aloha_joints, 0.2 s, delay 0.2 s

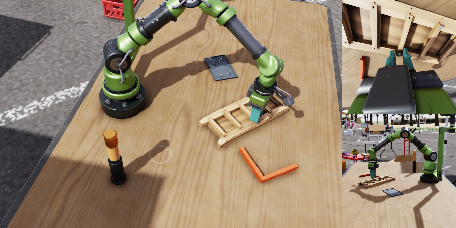R joints -26 46 -36 88 13 66 163, 484 13 48, 1 0 -100, 34 94 0, 22. Camera 374 -795 888, -16 65 -74, 97 24 1
[-0.453, 0.798, -0.635, 1.533, 0.222, 1.150, 2.838, 0.24]

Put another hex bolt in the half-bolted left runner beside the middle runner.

[-0.521, 0.758, -0.653, 1.559, 0.159, 1.148, 2.825, 0.14]
